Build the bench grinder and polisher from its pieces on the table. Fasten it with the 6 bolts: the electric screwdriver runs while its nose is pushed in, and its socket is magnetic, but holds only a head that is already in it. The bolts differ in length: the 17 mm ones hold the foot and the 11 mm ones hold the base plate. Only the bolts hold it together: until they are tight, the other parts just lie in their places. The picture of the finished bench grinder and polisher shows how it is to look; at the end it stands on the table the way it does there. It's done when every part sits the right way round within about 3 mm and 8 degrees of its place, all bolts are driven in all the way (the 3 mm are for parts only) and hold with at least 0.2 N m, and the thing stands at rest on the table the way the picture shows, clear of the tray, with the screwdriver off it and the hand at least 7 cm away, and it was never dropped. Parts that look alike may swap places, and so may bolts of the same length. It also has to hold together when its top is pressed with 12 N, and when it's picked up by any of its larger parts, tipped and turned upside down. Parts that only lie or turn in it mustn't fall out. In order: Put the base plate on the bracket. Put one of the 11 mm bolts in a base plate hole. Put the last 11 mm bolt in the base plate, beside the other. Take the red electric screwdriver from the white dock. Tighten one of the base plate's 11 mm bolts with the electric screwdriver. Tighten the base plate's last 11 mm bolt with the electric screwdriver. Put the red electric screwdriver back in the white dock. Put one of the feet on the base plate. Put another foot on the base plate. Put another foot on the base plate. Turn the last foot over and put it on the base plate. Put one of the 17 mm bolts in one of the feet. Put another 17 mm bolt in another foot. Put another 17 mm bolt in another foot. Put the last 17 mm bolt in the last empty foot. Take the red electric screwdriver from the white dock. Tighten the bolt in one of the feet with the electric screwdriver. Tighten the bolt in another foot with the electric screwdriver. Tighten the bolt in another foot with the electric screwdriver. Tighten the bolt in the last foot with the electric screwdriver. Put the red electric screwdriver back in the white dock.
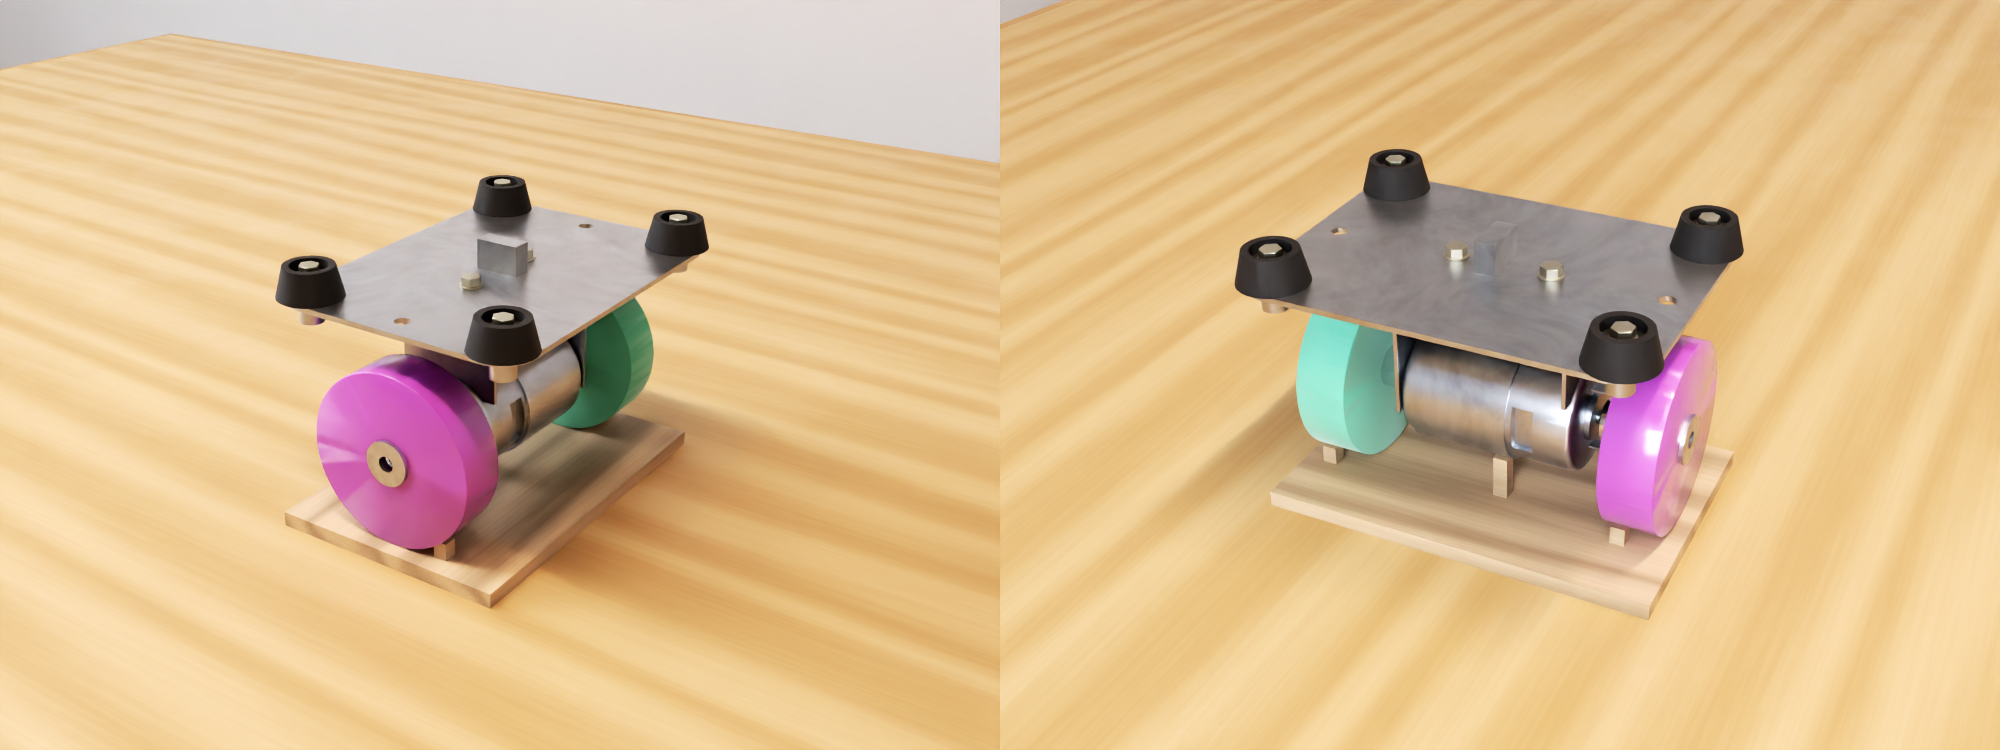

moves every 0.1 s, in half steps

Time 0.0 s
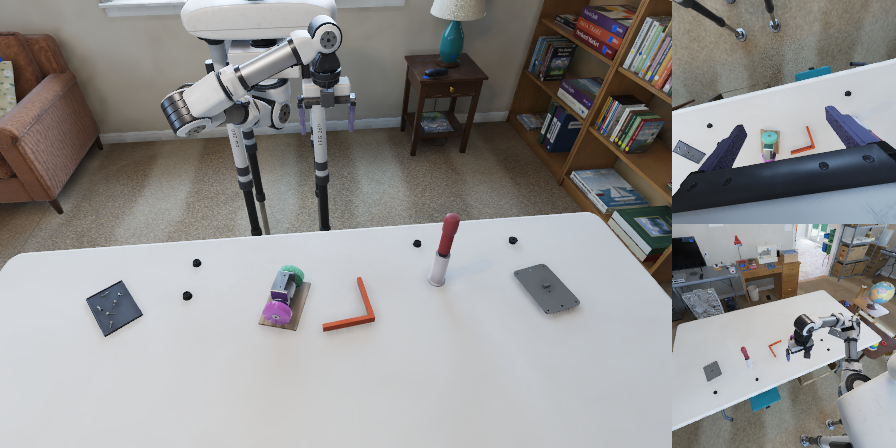C544 R492630474500600500600500509110e411609459

hold
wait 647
B501504500
B502509500
B503514500
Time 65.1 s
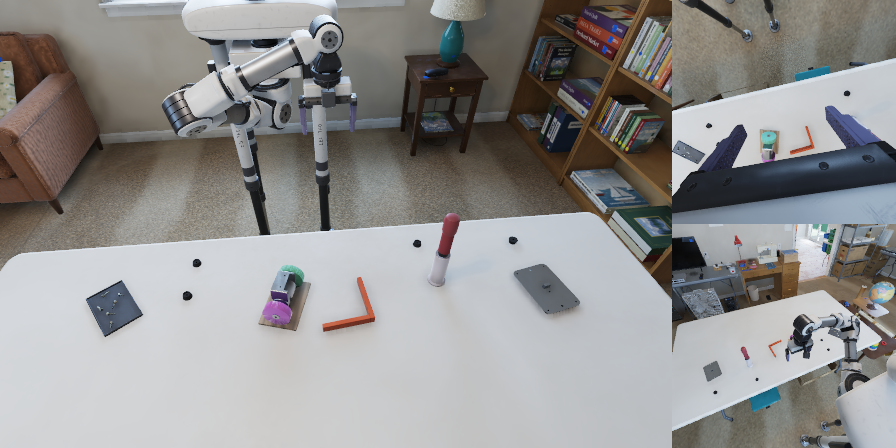C544 R494630473500600500600500509110e413609459

B504519500
B505524500
B506528500
B507532500
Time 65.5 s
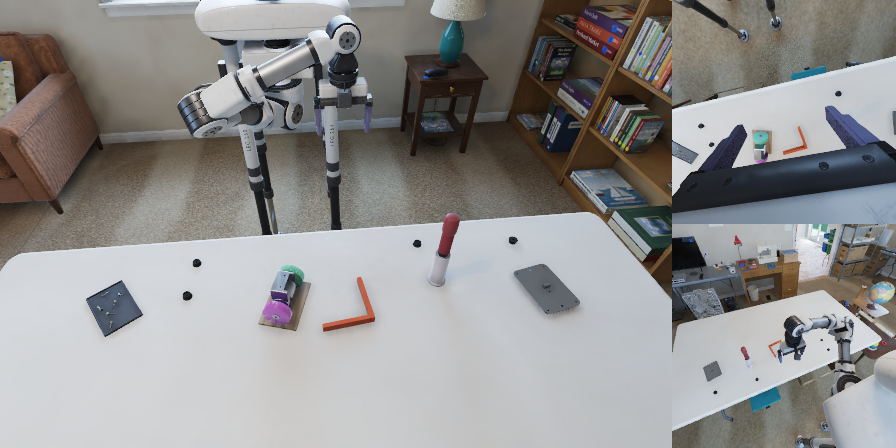C544 R504630472500600500600500509110e423609458

B507535500
B508538500
B508540500
B509541500
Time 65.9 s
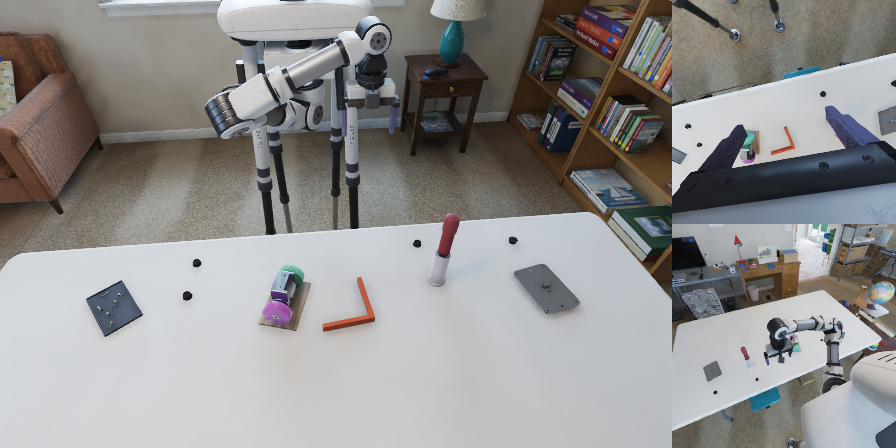C544 R521630470500600500600500509110e440609456

B509542500
B509543500
B509542500
B509541500
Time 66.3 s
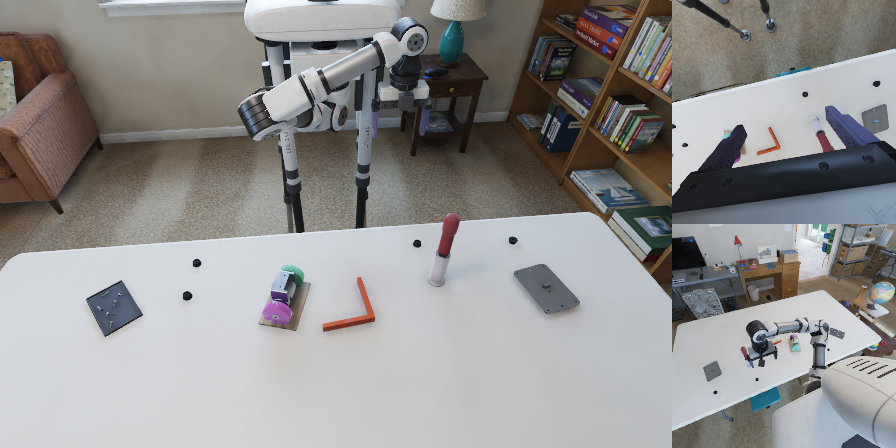C544 R540630468500600500600500509110e459609454

B508539500
B508537500
B507535500
B507531500
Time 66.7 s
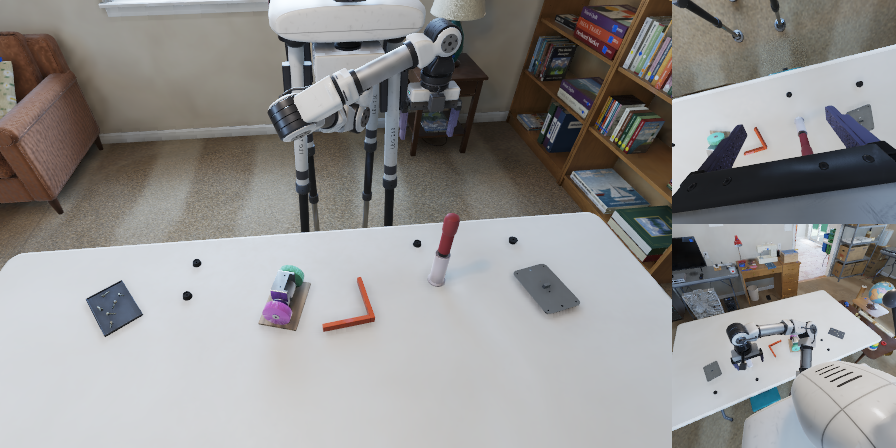C544 R556630466500600500600500509110e475609452

B506527500
B505523500
B503519500
B503514500
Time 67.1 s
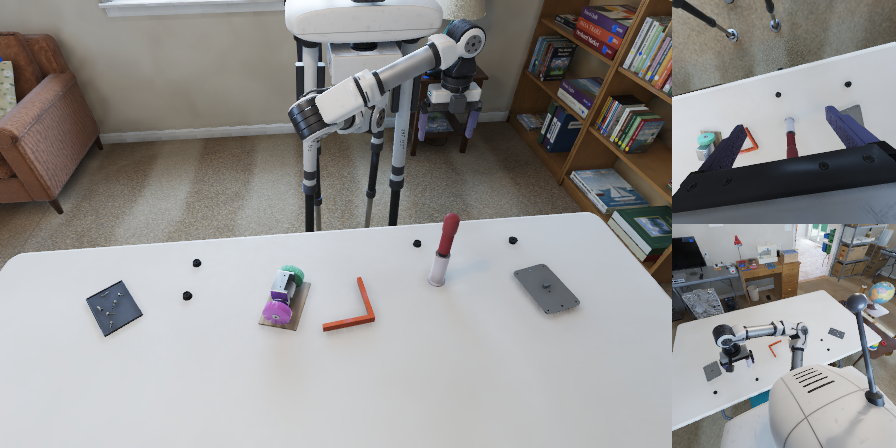C544 R566630465500600500600500509110e486609450

B502508500
hold
hold
hold
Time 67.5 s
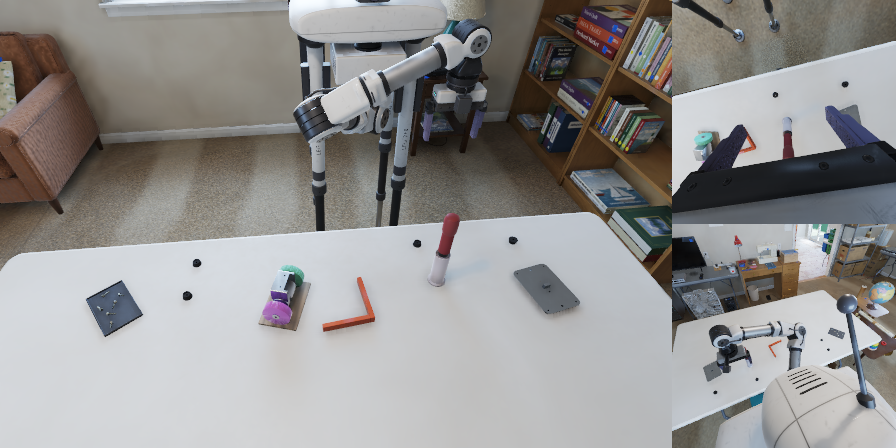C544 R569630465500600500600500509110e488609450

hold
hold
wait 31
R502502500500502500500
R504504498500506500500
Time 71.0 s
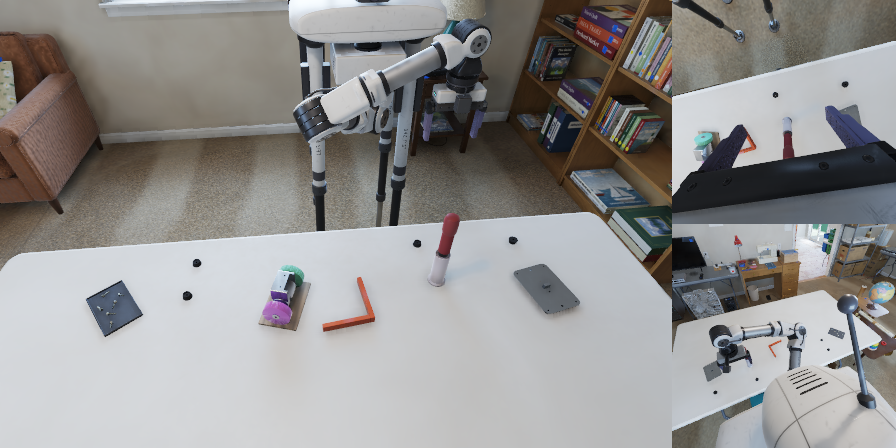C544 R569630465500600500600500509110e488609450

R506506494500512500500
R509510491500518500500
R513514489500526500500
R517518487500532500500
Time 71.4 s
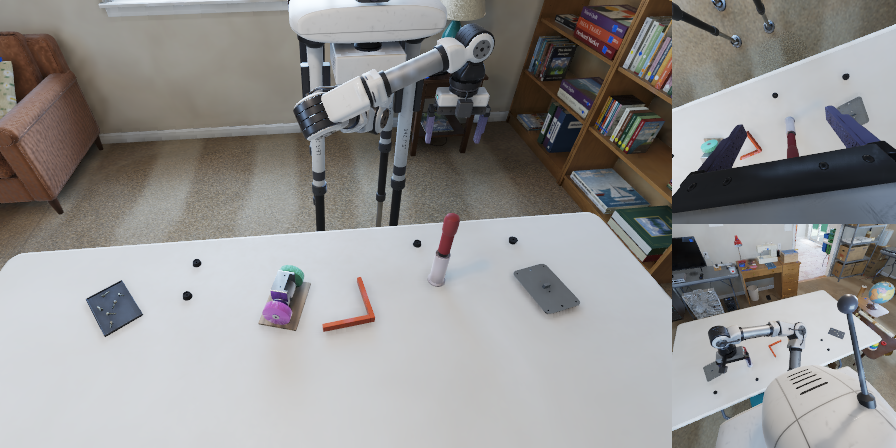C544 R571632463500600500600500495110e488607451

R519520485500536500500
R519520485500538500500
R519520485500538500500
R519520483500538498500
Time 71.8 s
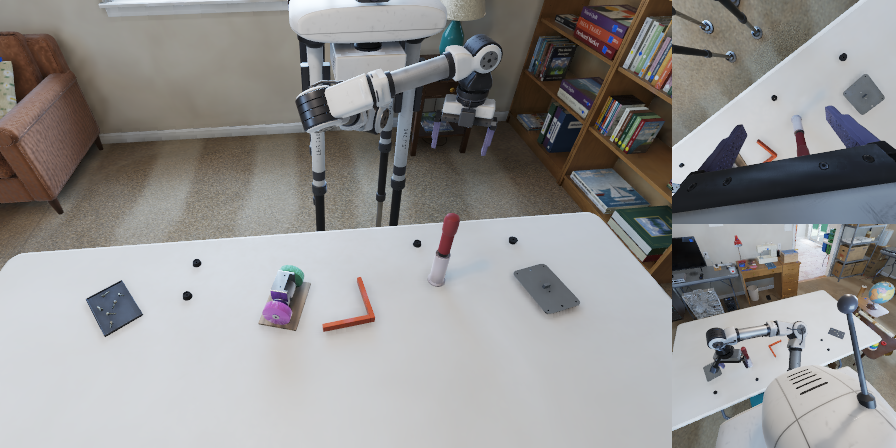C544 R575637460499600500595501468110e489604452

R519520483498536498500
R519520483498536500500e515504491
R521520485500538500500e519512485
R519522485500538500500
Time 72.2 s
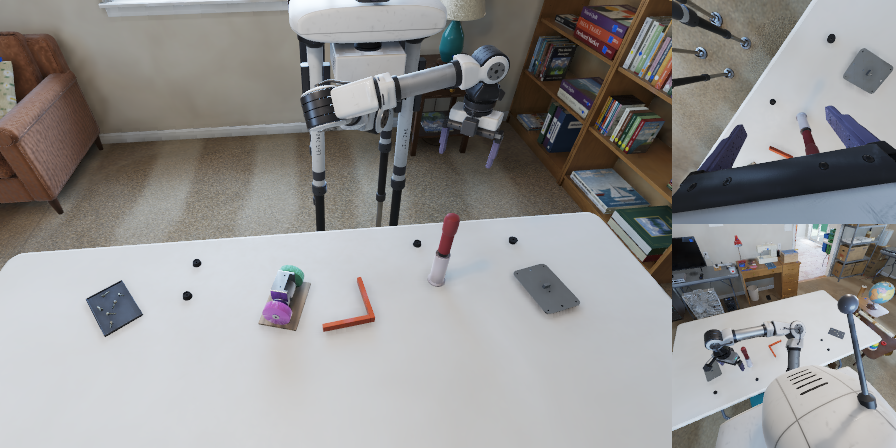C544 R579641457500600500584500445110e492604451

R519520483500536500500e515508489
R519518483500536500500e519522481
R519520483500538500500
R519522483500538500460
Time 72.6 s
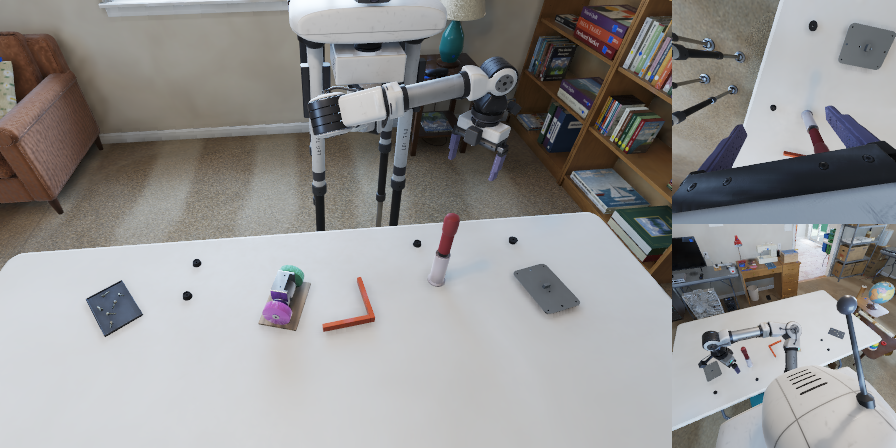C544 R584646453499600500562501421110e496606449

R521520485498536498460e515508489
R521520483498536498460e519524479
R519522483500538500500
R519520485500538500460
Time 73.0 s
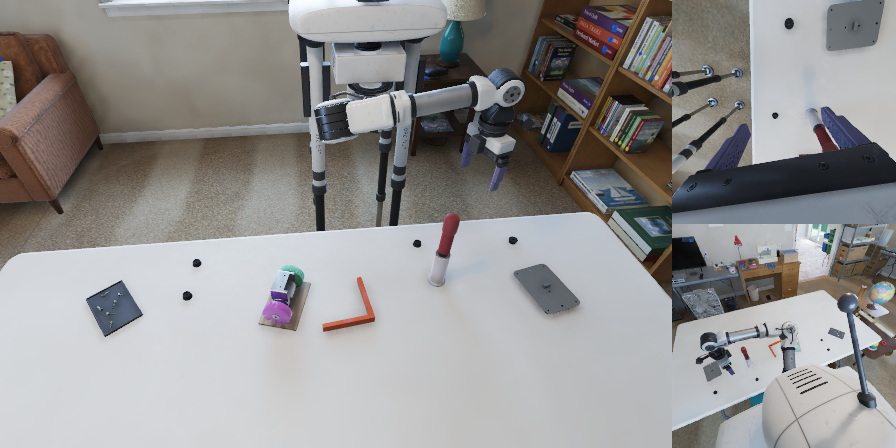C544 R588650449500600500541500409099e499608446

R519518485500538500460e516498497
R519520483500536500460e519522485
R519522483500536500460e519528483
R519520485500538500460
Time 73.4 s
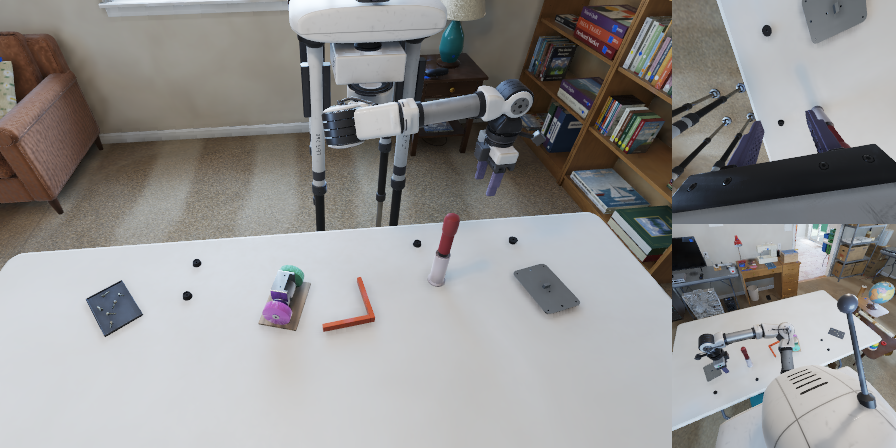C544 R592654446500600500513500401059e503610444

R521520485500538500500
R521520485498536500500
R519520483498536500500
R519520483500538498500e517522487
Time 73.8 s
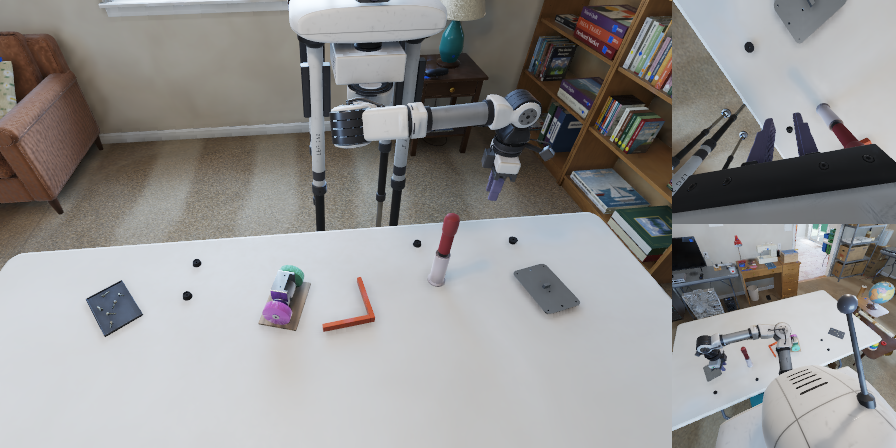C544 R597659442499600500481500402026e507609444

R519520485500538498500e519534483
R519522485500538500500
R519520483500538500500
R519518485500536500500
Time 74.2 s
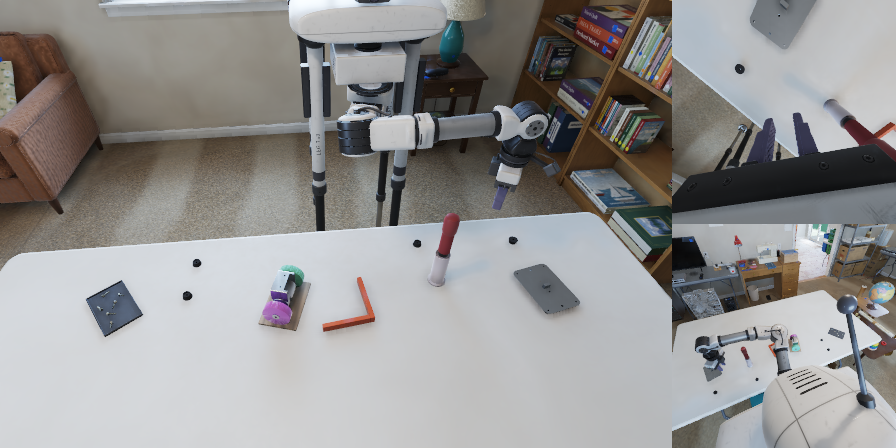C544 R600663439500600500457500410026e511613441

R519520485500536500500
R519522485500538500500
R521520483498538500500
R519520483498538500500
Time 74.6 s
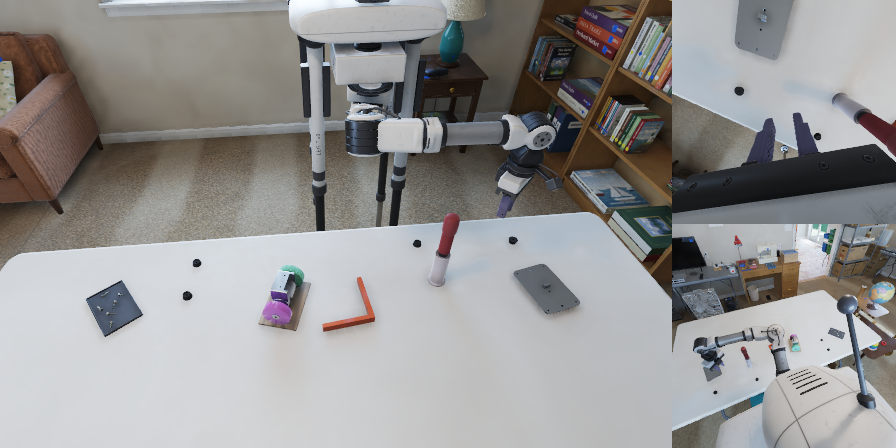C544 R605668435500600500431500428026e515613441

R519520483500536500500
R519520483500536500500
R519520483500538500500
R519520485500538498500
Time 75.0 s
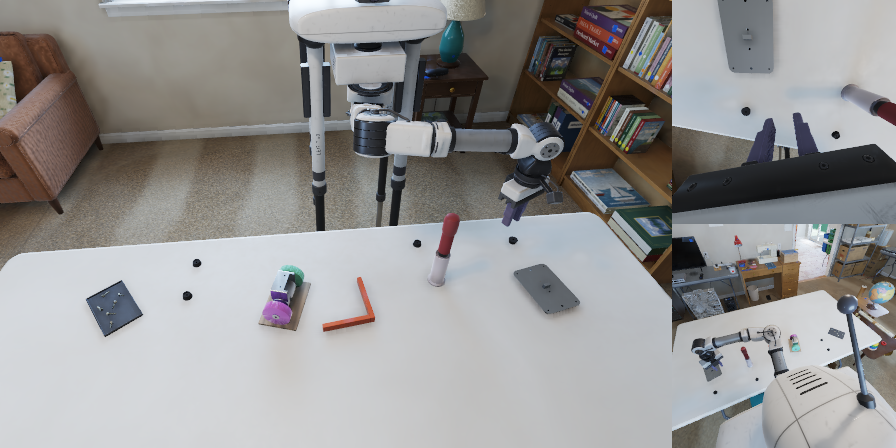C544 R610673432500600501413500450026e520614440

R519522485498538498500
R519522483498536500500
R519520483500536500500
R519520485500538500500
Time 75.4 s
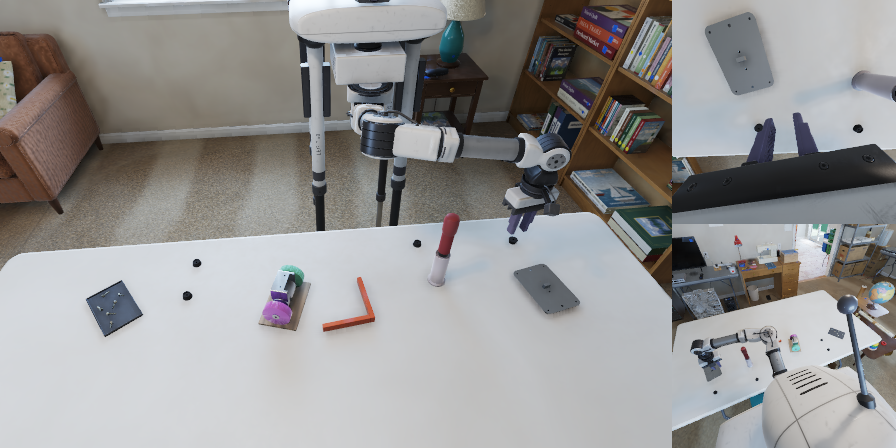C544 R614677428500600500403500476026e524615440

R521520485500538500500
R519520485500538500500
R519520485500536500500
R519520483500536500500
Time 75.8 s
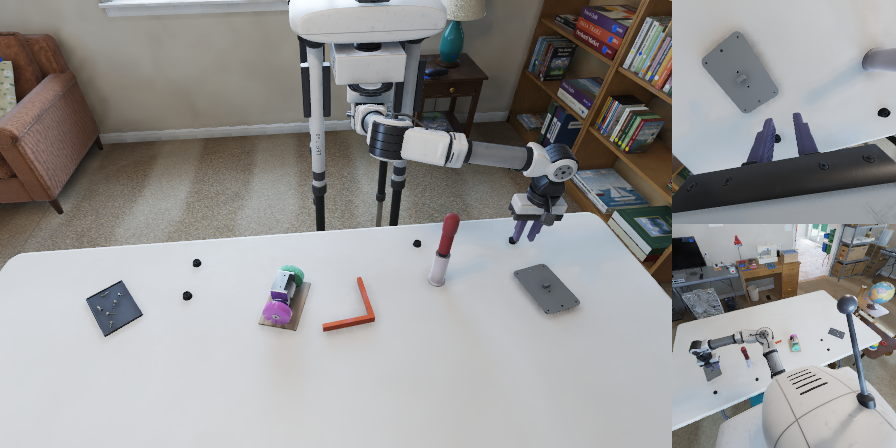C544 R618682425500600500400500505026e529616440

R521522483500538500500
R519522483498538500500
R521520485498538500500
R521518485500538500500
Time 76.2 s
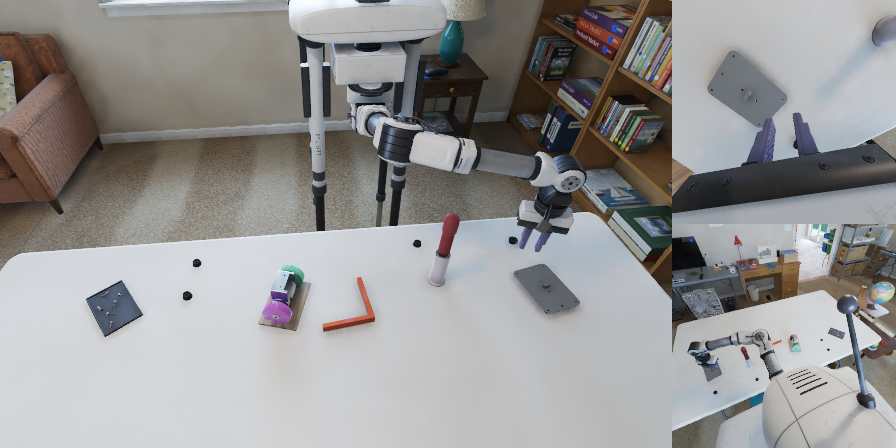C544 R622687421500600500406500533026e535618440

R521520485500536498500
R519522483500536498500
R519520483500538500500
R517520483500538500500
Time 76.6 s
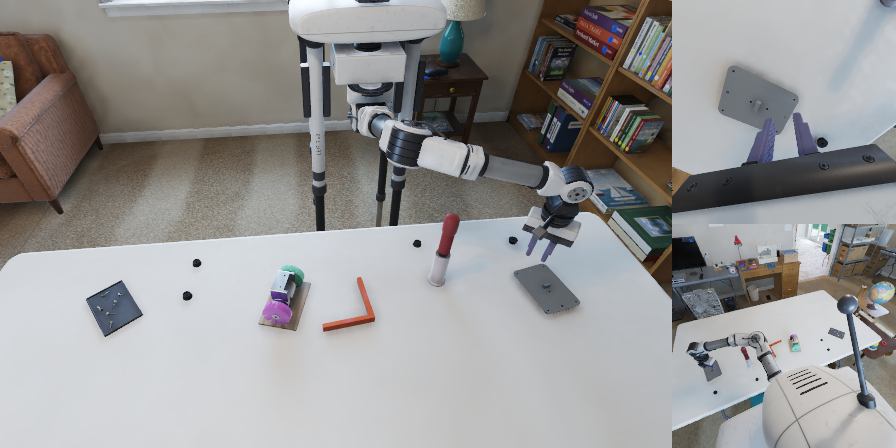C544 R627691418500600500419500559026e540620440

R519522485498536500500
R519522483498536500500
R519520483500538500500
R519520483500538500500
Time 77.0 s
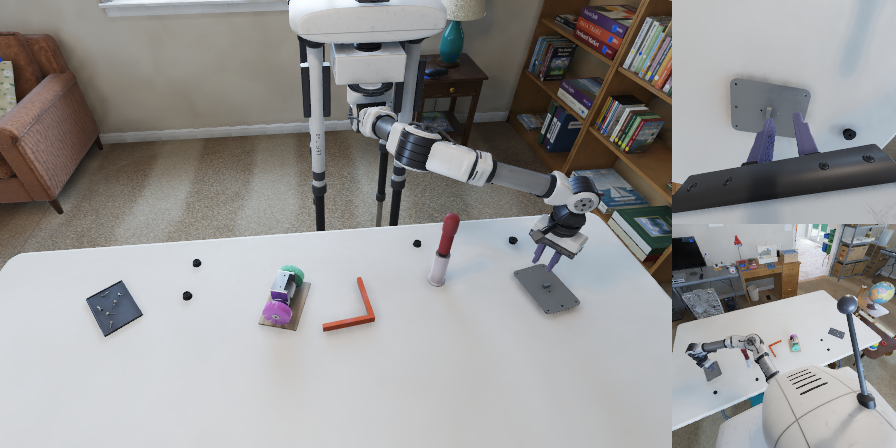C544 R631695414500600500439500579026e545623440

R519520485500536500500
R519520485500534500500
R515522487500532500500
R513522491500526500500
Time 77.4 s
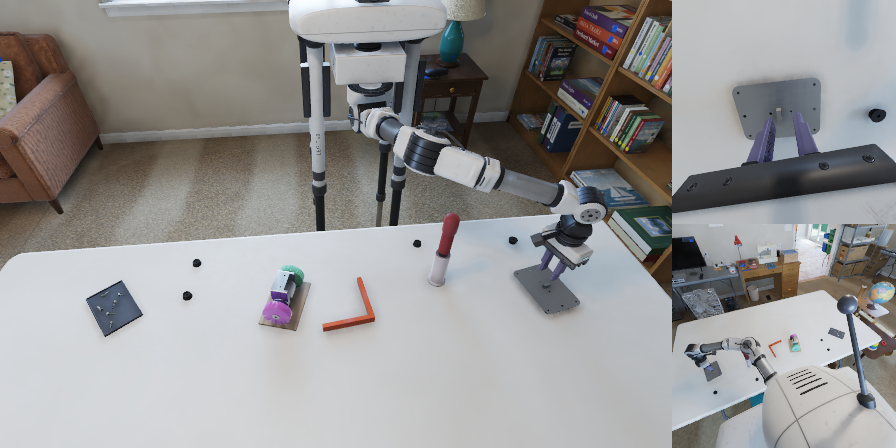C544 R635699411500600500459500591026e551627441

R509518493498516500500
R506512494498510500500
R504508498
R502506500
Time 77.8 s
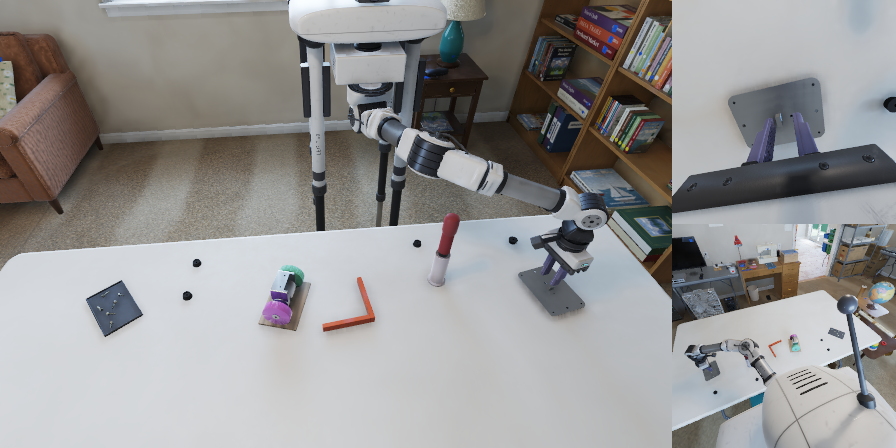C544 R636703410500600500470500595026e553628442

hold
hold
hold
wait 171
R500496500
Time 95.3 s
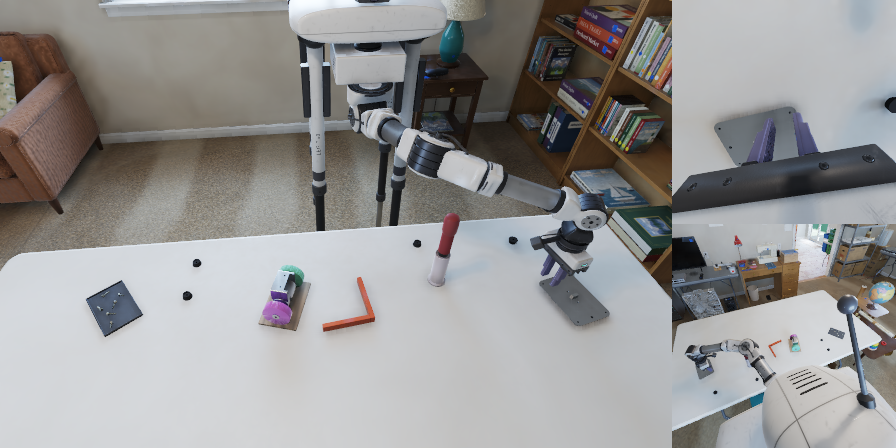C544 R636704410500600500470500595026e553628442

R500490500
R500480500
R500474500
R500472500
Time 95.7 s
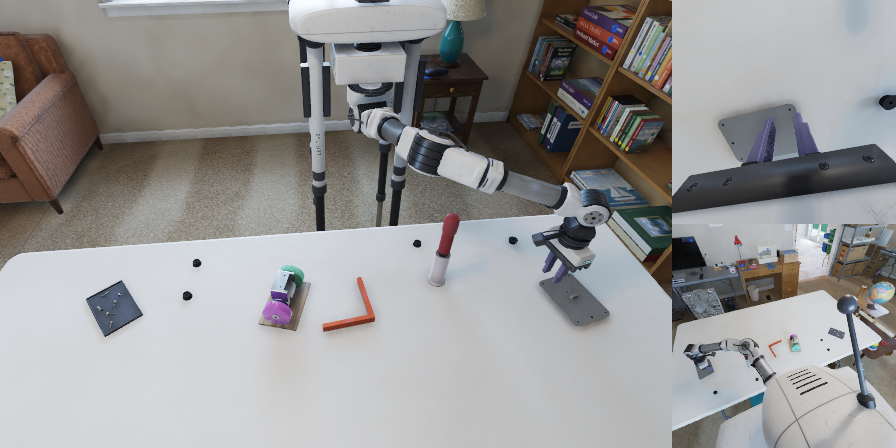C544 R636700410500600500470500595026e553627442

R500476500
R500484500
R500492500
hold
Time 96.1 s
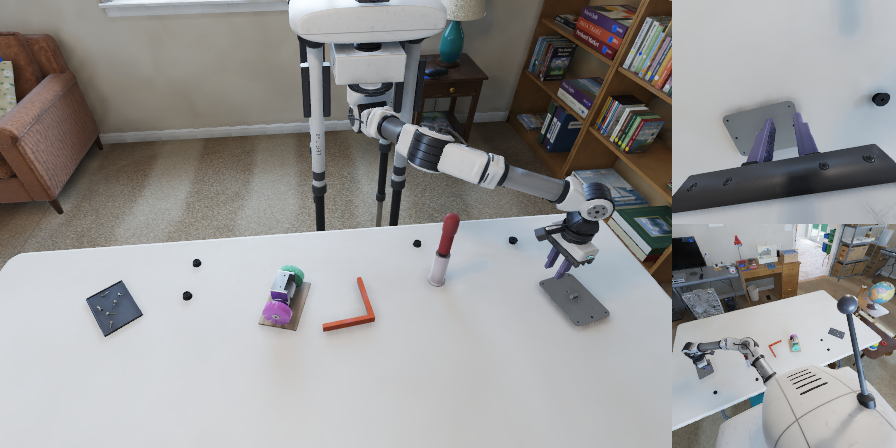C544 R636696410500600500470500595026e553625442

hold
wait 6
B500501500
B502507500
B504516500
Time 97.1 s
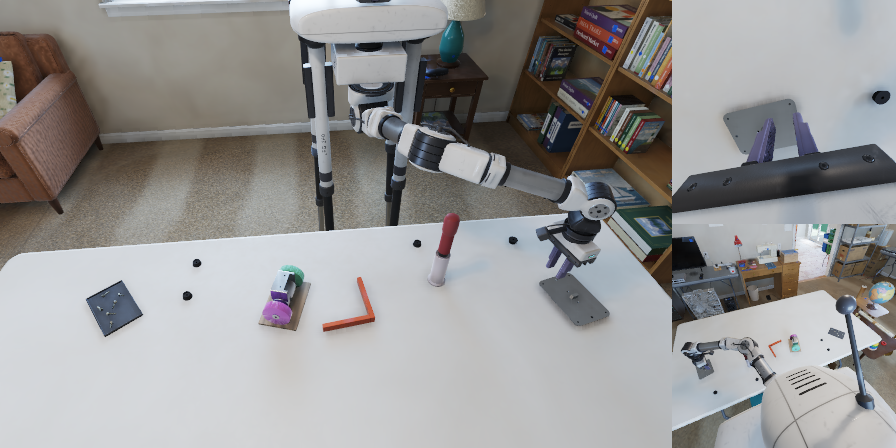C544 R638696410500600500470500595026e554625442

B507524500
B508528500
B508527500
B506521500
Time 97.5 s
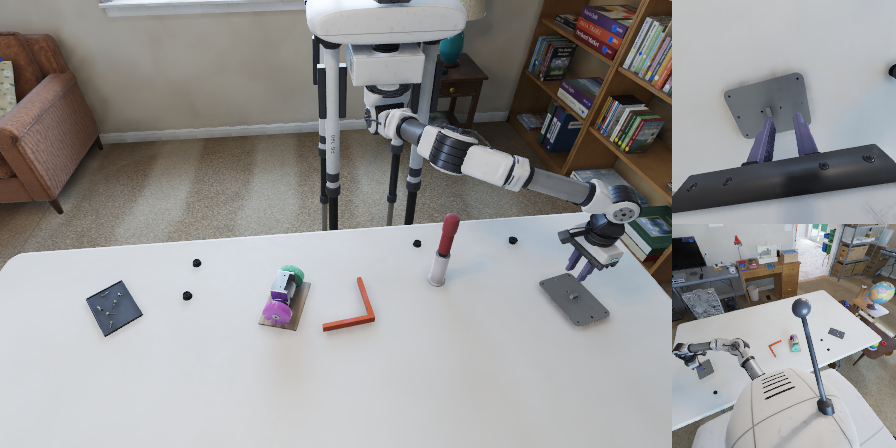C544 R650696408500600500470500595026e565625440

B503511500
hold
hold
hold
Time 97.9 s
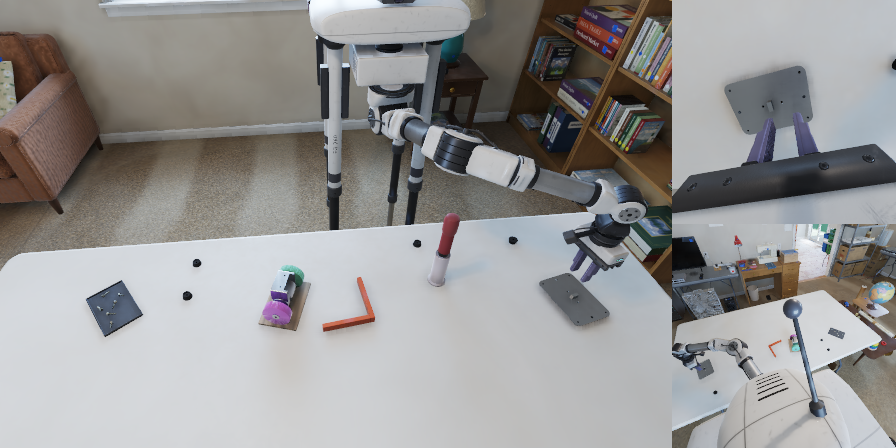C544 R651696407500600500470500595026e568625439

hold
hold
hold
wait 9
Re502492502
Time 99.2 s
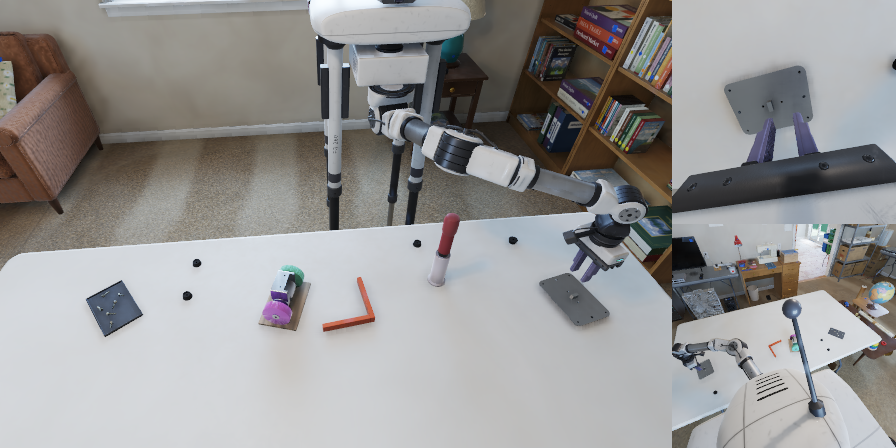C544 R652696407500600500470500595026e568625439

Re507480509
Re511470513
Re511470513
hold
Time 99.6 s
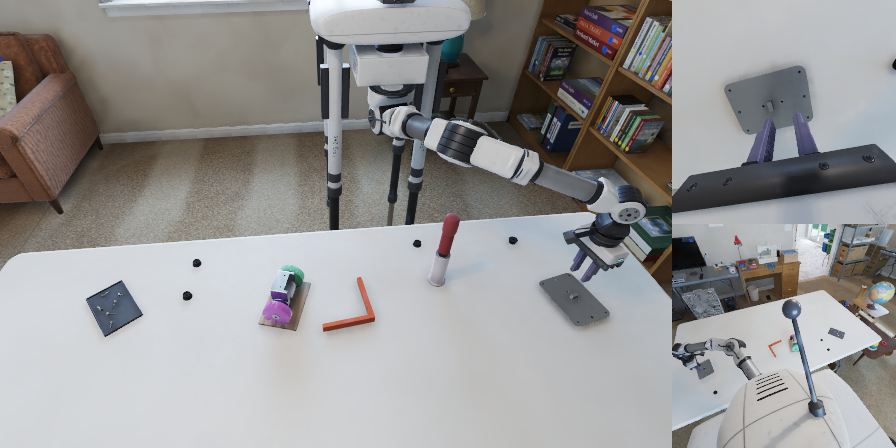C544 R652696407500600500470500595026e570619442

hold
hold
hold
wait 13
R500498500
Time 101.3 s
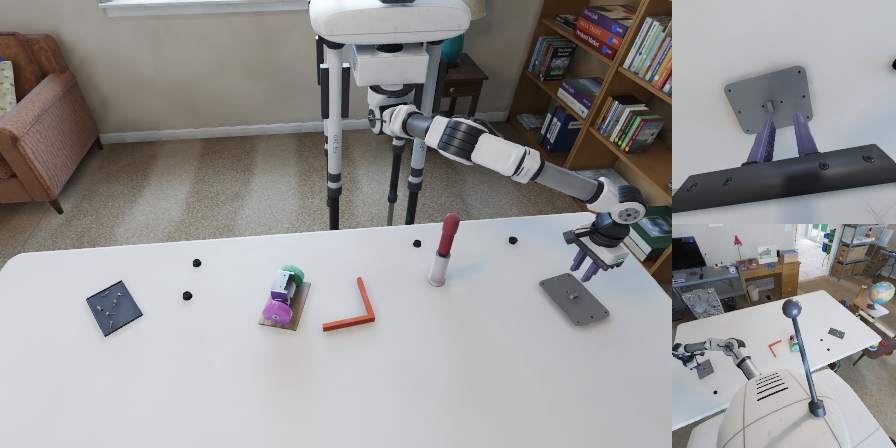C544 R652696407500600500470500595026e570619442

hold
R500494500500498500500
R500488500500496500500
R500486498500492500500
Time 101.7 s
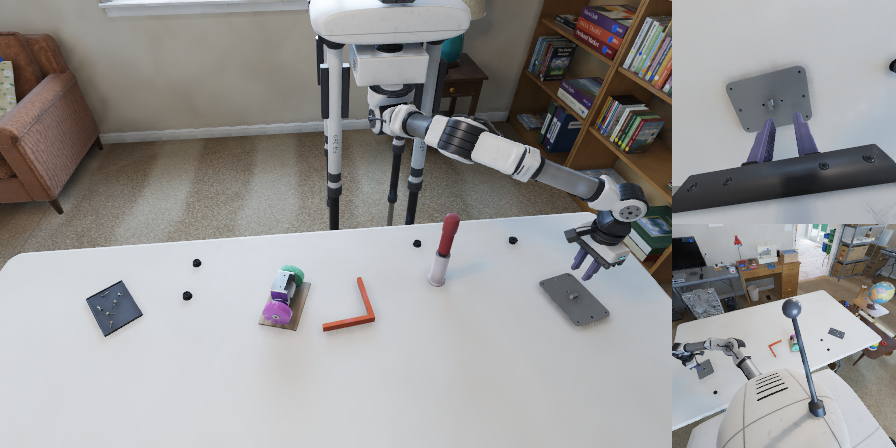C544 R652695407500600500468500595026e570618442

R500486498500486500500
R500492496500478500500
R500498496500472500500
R500502496500468500500
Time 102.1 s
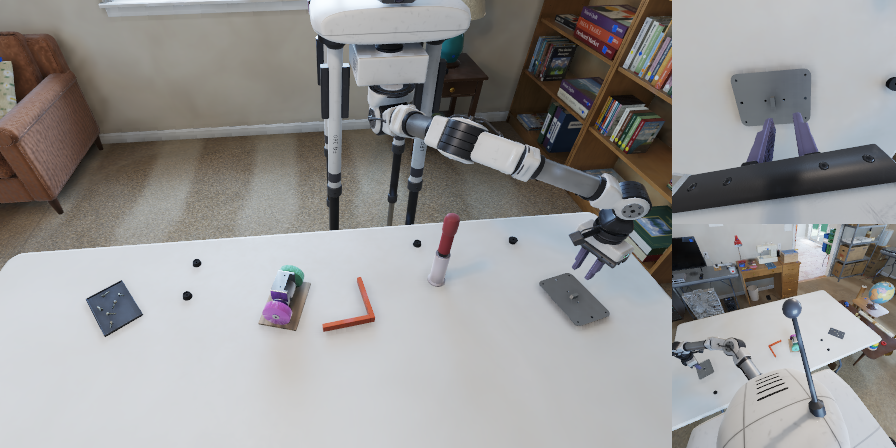C544 R652693407500600500451500587026e570619442

R500506496500464500510
R500508496500464500500
R500508496500464500500
R500506494500464500500
